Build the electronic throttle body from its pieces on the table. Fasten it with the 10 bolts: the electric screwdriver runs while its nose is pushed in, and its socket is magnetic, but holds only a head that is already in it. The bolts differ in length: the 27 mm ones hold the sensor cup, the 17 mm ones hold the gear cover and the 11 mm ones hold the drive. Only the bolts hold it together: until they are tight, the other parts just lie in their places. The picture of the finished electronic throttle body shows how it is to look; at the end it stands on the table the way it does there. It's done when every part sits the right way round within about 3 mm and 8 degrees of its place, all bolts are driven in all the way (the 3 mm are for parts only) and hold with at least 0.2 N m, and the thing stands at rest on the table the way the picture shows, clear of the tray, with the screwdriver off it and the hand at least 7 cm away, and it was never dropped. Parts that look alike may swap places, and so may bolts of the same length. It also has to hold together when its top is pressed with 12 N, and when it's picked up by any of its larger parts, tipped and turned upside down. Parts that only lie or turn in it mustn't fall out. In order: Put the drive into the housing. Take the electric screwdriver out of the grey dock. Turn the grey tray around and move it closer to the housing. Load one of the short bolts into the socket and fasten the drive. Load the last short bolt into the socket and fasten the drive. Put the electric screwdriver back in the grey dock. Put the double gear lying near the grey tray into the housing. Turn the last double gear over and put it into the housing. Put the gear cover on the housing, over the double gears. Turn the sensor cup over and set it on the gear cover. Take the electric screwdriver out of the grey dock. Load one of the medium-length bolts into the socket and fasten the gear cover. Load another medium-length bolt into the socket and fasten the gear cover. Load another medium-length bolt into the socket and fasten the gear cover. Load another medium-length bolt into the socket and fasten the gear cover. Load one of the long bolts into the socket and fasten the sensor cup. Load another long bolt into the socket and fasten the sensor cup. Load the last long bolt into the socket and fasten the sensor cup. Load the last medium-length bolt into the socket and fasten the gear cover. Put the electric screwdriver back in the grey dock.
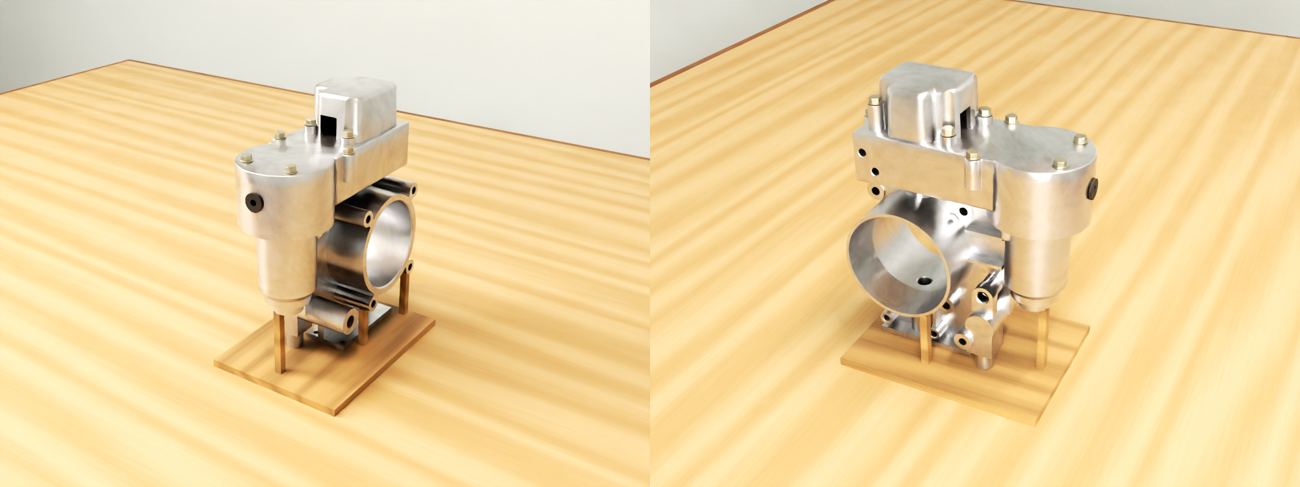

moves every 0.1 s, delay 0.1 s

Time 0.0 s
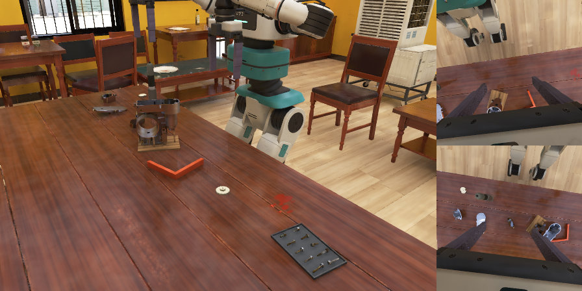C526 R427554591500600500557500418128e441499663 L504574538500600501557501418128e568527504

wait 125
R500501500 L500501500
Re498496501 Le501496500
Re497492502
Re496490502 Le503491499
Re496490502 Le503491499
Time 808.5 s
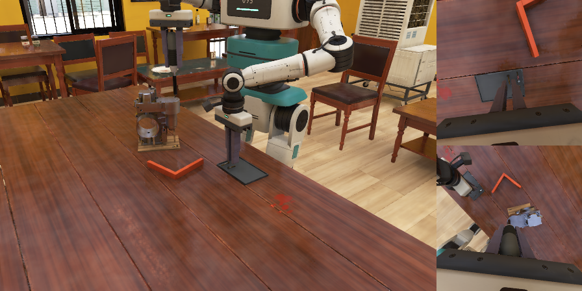C526 R462567530500600499402501521030e435507600 L511632487503600502443500582013e582547488

hold
hold
hold
hold
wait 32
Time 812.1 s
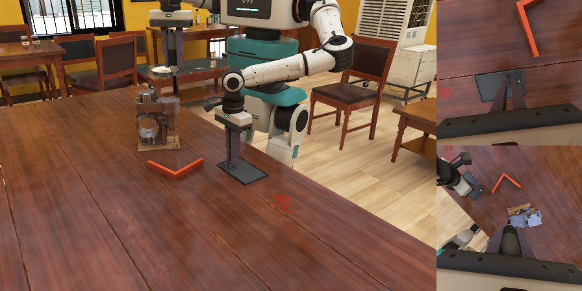C526 R462567530500600499402501521030e435507600 L511632487503600502443500582013e582547488

hold
hold
hold
hold
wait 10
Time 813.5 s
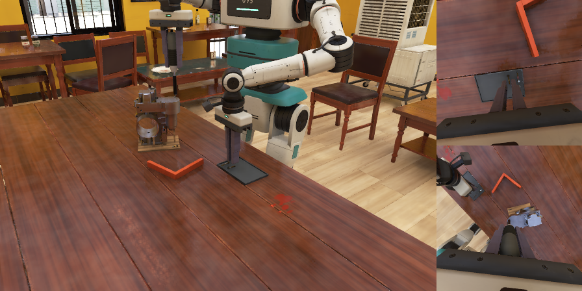C526 R462567530500600499402501521030e435507600 L511632487503600502443500582013e582547488

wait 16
R500501501 L501503500
R501503501 L501507500
R501504501 L501510500
R500502501 L501511500500499500500
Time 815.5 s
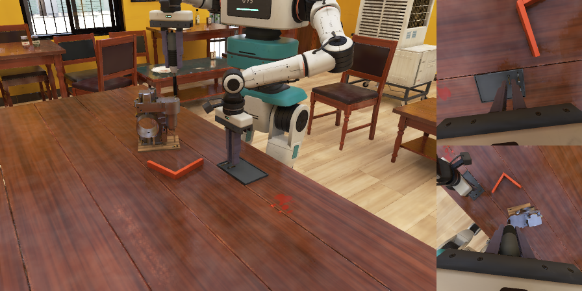C526 R462568530500600499402501521030e435508600 L511634487503600502442500582013e582548488

R500501501 L501510500
R500502501 L500506500
L500503500
hold
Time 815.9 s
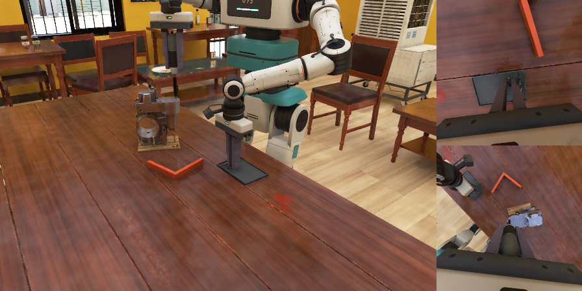C526 R462568530500600499402501521030e435508600 L511638487503600502442500581013e581549489

R500502500
hold
hold
hold
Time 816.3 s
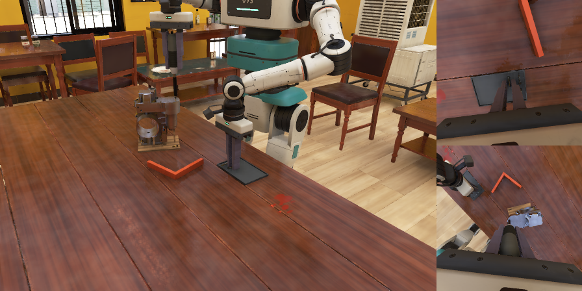C526 R462568530500600499402501521030e435508600 L511638487503600502442500581013e581550489

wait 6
R500499500
R500497500
hold
R500498500
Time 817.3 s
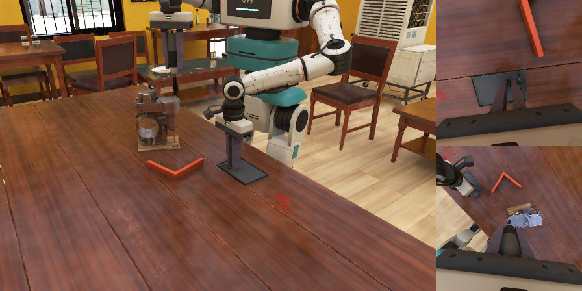C526 R462568530501600499402501521030e435508600 L511638487503600502442500581013e582550489

R499499500
R499500501
R499502501
hold
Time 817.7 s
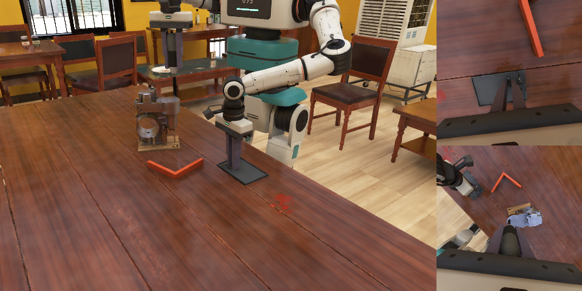C526 R462568530500600499402501521030e434508600 L511638487503600502442500581013e582549489

R500501500
hold
hold
hold
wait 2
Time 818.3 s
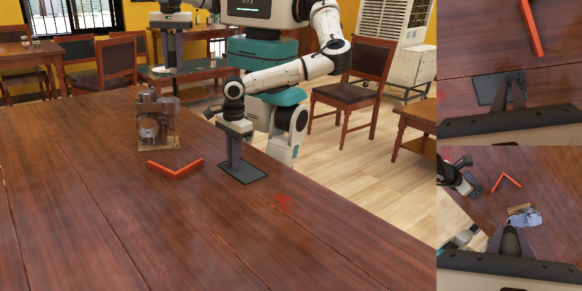C526 R462568530500600499402501521030e434508601 L511638487503600502442500581013e582549489

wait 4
R500500500
R500498499
R500496499
R501496499
R501498499
R500500499
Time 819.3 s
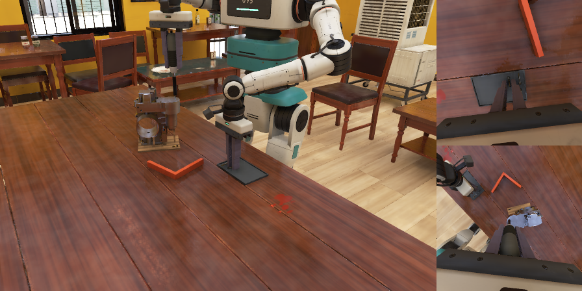C526 R462568530501600499402501521030e435508600 L511638487503600502442500581013e581550489

R500501500
R501502500
L500500500
hold
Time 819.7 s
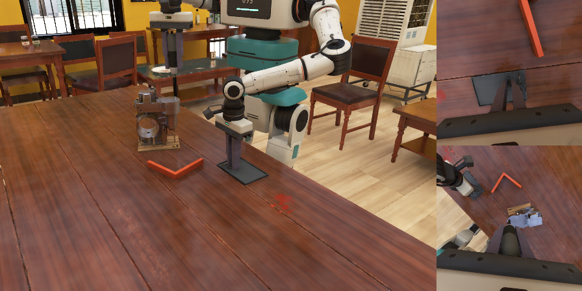C526 R462568530500600499402501521030e435508600 L511638487503600502442500581013e581549489

hold
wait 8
R500499500
R500496500
R500495501
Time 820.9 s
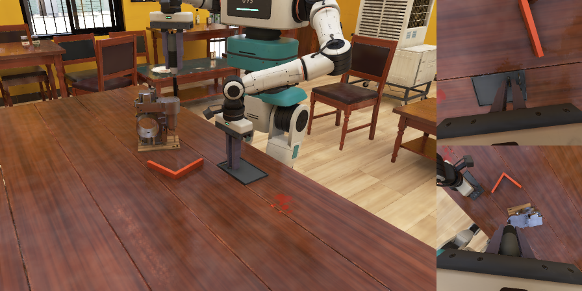C526 R462568530500600499402501521030e435508600 L511638487503600502442500581013e581550489

hold
R499499500
R499501500
R500502500
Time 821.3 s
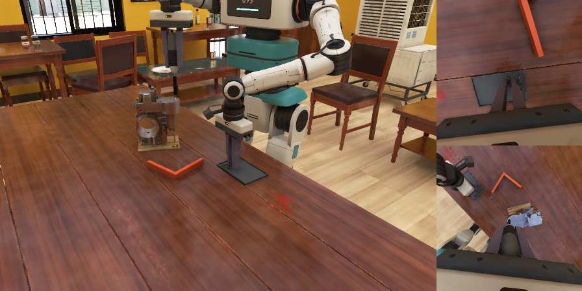C526 R462567530500600499402501521030e435508600 L511638487503600502442500581013e581550489

R501502501
R501502501
hold
hold
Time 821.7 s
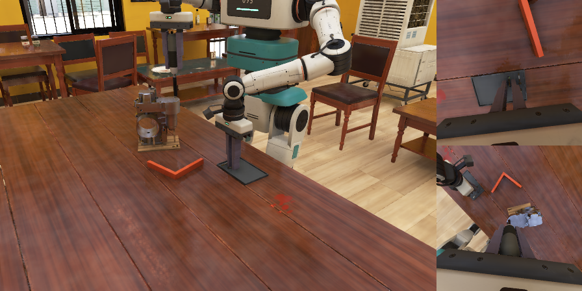C526 R462568530500600499402501521030e434508600 L511638487503600502442500581013e581549489

hold
hold
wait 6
R500500500
R500497500
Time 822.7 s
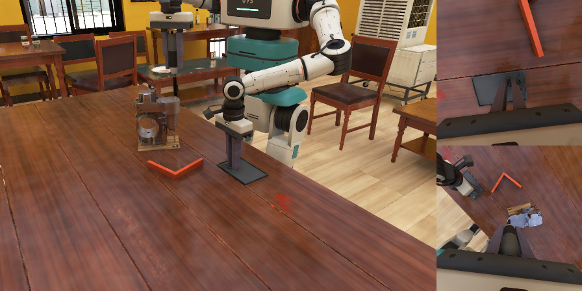C526 R462568530500600499402501521030e434508600 L511638487503600502442500581013e581550489

R499496500
R499496499
hold
R499499500
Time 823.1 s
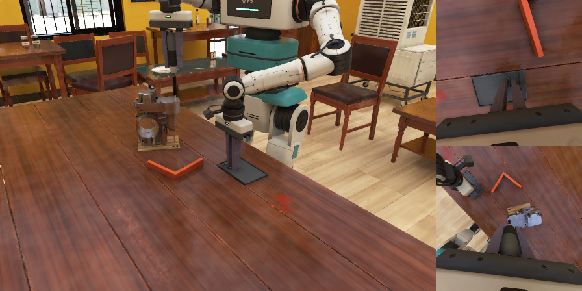C526 R462567530501600499402501521030e435508600 L511638487503600502442500581013e581550489

R499501500
R499503500
R500502500
hold
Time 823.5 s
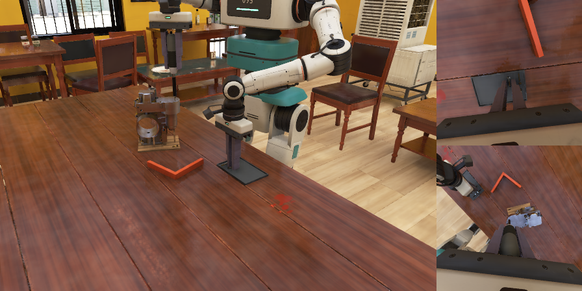C526 R462568530501600499402501521030e434508600 L511638487503600502442500581013e581549489

R500501500
hold
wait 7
R500499500
R500497500
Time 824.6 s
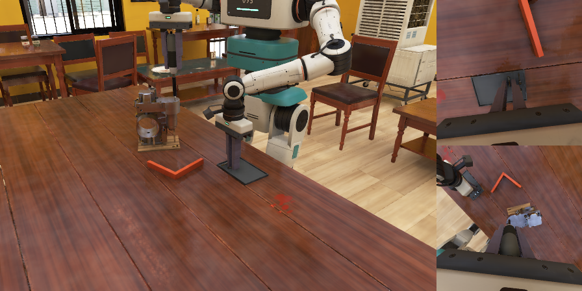C526 R462568530500600499402501521030e434508600 L511638487503600502442500581013e581550489

R500496500
R501496500
R501498500
R501501500
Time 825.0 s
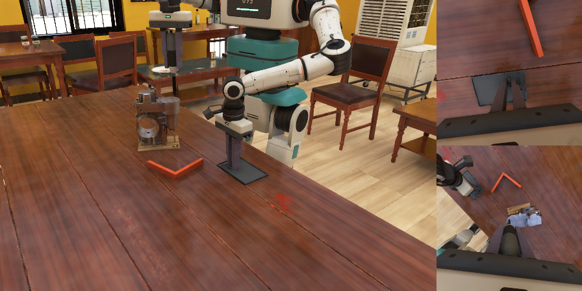C526 R462567530500600499402501521030e435508600 L511638487503600502442500581013e581550489

R500502500
R500502500
hold
R500500500
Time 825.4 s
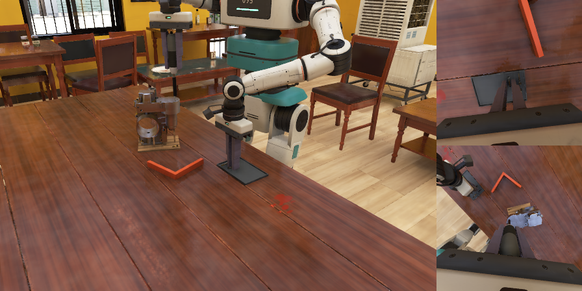C526 R462568530500600499402501521030e434508600 L511638487503600502442500581013e581549489

hold
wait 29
R500501500 L499500500500500500487
R501503501 L499501499
R501504501 L499501499
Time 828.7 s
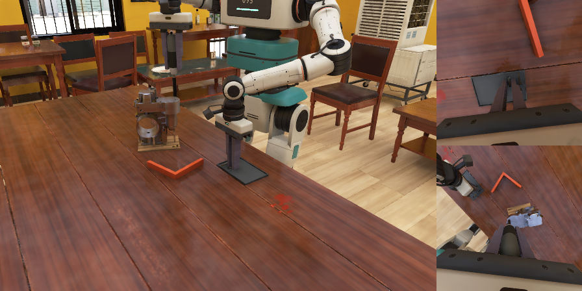C526 R462569530500600499402501521030e434509600 L511638487503600502442500581013e581550489

R501505501
R500505500
R500504500
R500504500
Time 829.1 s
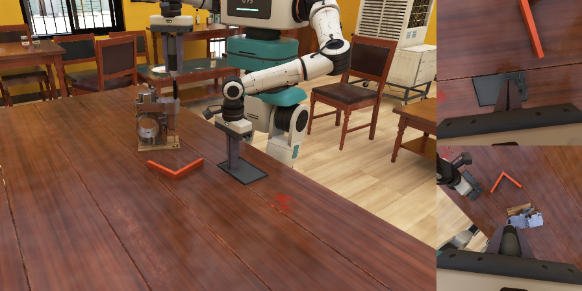C526 R462571530500600499402500521030e434510601 L511638487503600502442500581003e581550489

R499505500
hold
hold
R500504500 L500500500
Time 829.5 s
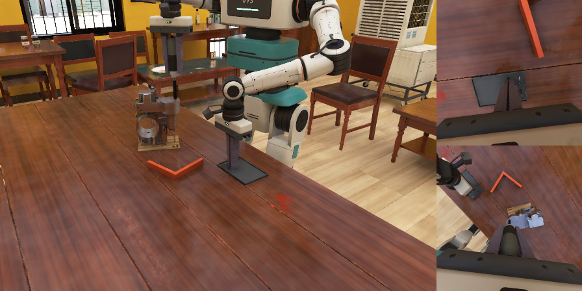C526 R462571530501600499402501521030e434510601 L511638487503600502442500581003e581550489

L500499500
L498495500501501500500
L496489502502502501500
R499504500 L493483506504505505500
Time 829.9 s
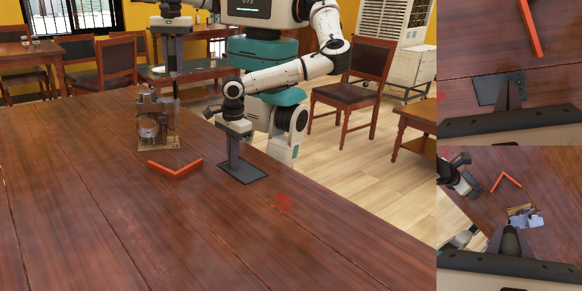C526 R462572530500600499402501521030e434510600 L511637487503600502442499582003e581549489

L490479511507510510500
R499504500 L486477516509515514500
L483478522511519518500
L482478526512521521500
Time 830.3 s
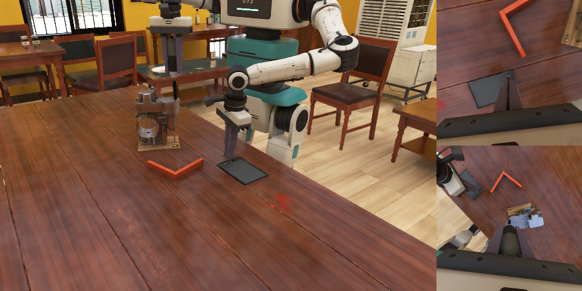C526 R462572530501600499402501521030e434510600 L506628492490599512456484589003e586547488

R500504500 L481477527511521523500
L480476527509519525500
R500505500 L479476527508518526500
L479476527506518527500
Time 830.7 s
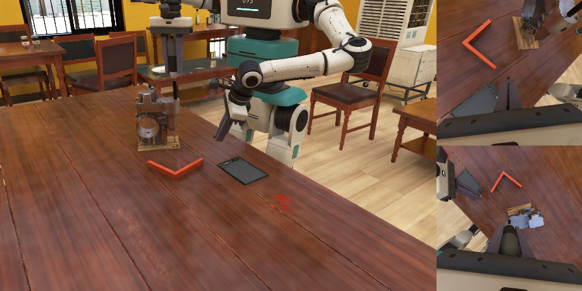C526 R462572530501600499402501521030e434510600 L498618504465587535495461592003e596548489

L479476526505517528500
L479475525504515529500
L479475525503514530500
L480475526502512531500
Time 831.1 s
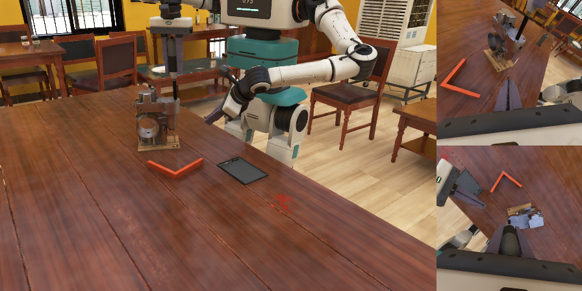C526 R462572530500600499402501521030e434510600 L489607515444564553535460585003e600554492

L482475525501510532500
R500505500 L484476524500508531500
L485478521500506528500
L488481517499504523500
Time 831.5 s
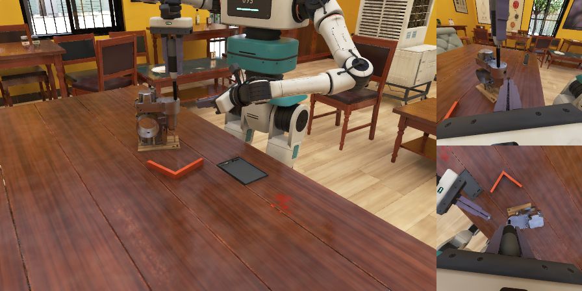C526 R462572530500600499402501521030e434510600 L482596527430532564562482576003e601566499

L492487511499502516500
L495493505500501509500
L498498502
R500505500
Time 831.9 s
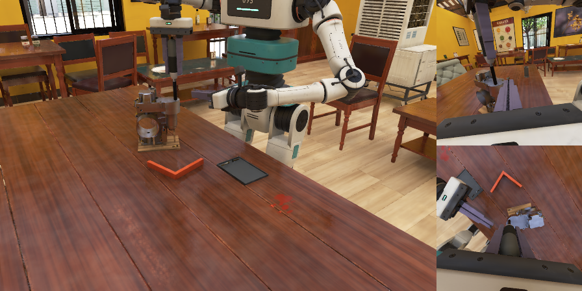C526 R462572530500600499402501521030e434510600 L478590532427513567567499574003e599573504

L500500500
hold
hold
hold
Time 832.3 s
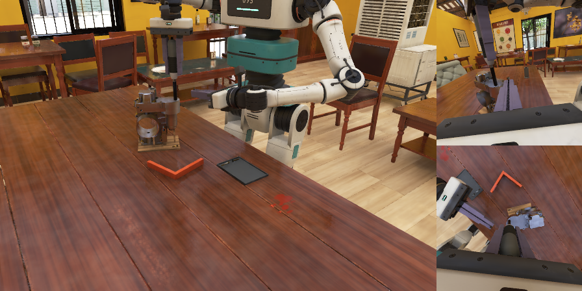C526 R462573530500600499402500521030e434511600 L478589532427513567567499574003e599573505

hold
hold
hold
R500505500
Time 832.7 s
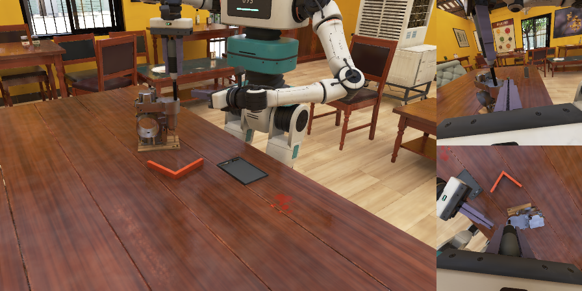C526 R462573530500600499402500521030e434511600 L478590532427513567567499574003e599573505

hold
hold
R500505500
hold
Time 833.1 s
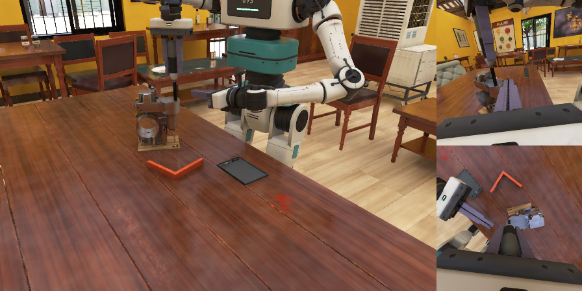C526 R462573530500600499402500521030e434511600 L478590532427513567567499574003e599573504

hold
hold
hold
R500504500500502500500
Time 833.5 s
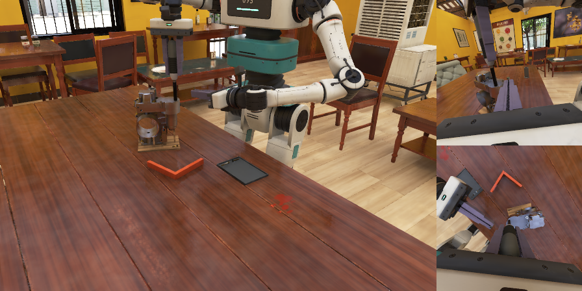C526 R462573530500600499402500520030e434511600 L478590532427513567567499574003e599573505

hold
hold
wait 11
R500500499
R501494499500499500500
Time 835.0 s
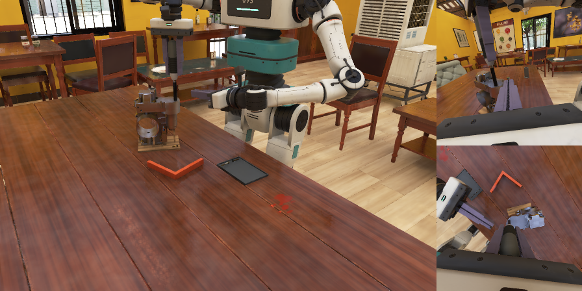C526 R462573530500600499402500522030e434511600 L478590532427513567567499574003e599573504

R506485500500495500500
R513473501500491500500
R524467503500484499500
R530470505500479500500
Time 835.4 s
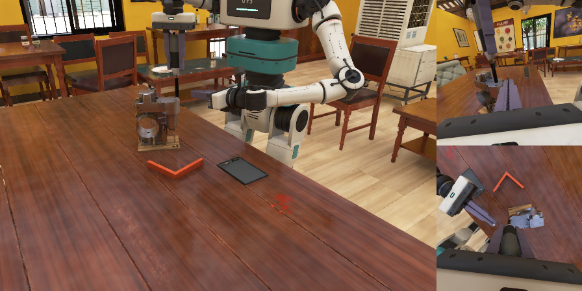C526 R465567530500600499401500515030e435508599 L478590532427513567567499574003e599573504

R528477505500479500500
R523484504500481500500
R514493502500488500500
R507498501500495499500
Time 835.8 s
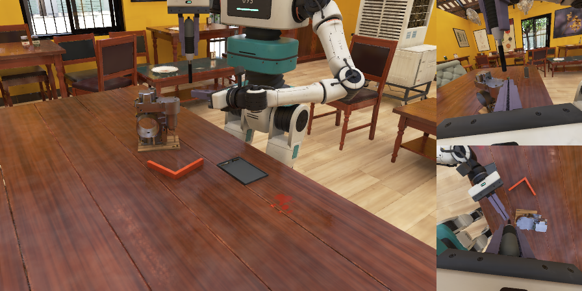C526 R477557532500600499401500484030e439503596 L478590532427513567567499574003e599573504

R503500500500498499500
R500500500
hold
hold
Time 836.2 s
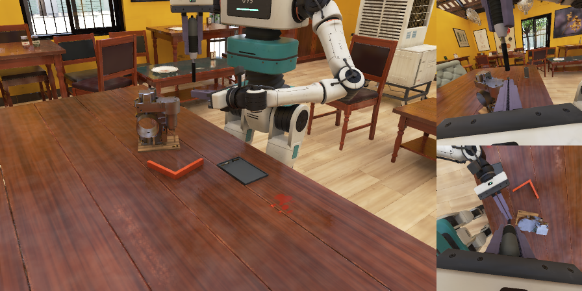C526 R478556532501600499402500479030e439503596 L478590532427513567567499574003e599573504

hold
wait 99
R500501500500493500500
R500507500500472500500
R500511500500454500500
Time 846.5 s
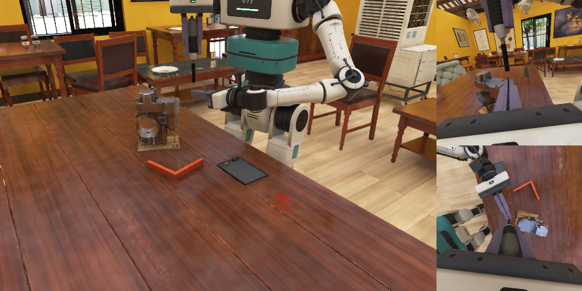C526 R478557532501600499405500469030e439503596 L478590532427513567567499574003e599573504

R499509500500447500500
R500505500500453500500
R500503499500474500500
R500503499500499500500
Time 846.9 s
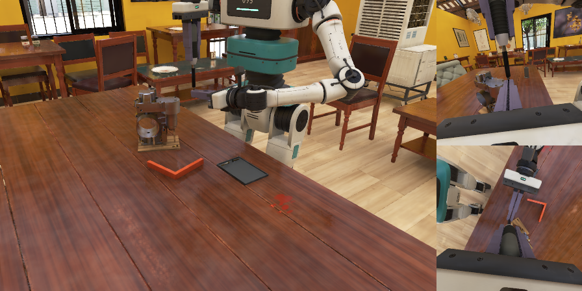C526 R478561532501600500448501415030e439508595 L478590532427513567567499574003e599573504

R500502500500527500500
R500501501500546500500
R500500501500553500500e500491502 L500498500500500501500
R500500500500554500500
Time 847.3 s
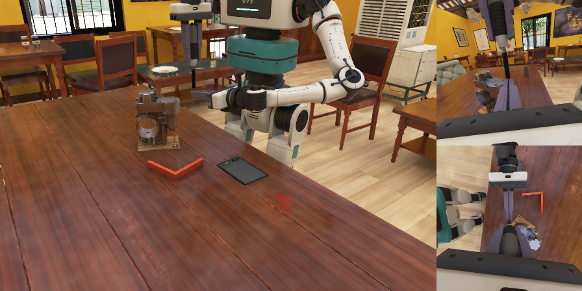C526 R478562532501600499415501447030e438507595 L478590532427514567567499574003e599573504

R500500500501555500500
R500499500501555500500
R501499500500554501500
R501499500500547501500
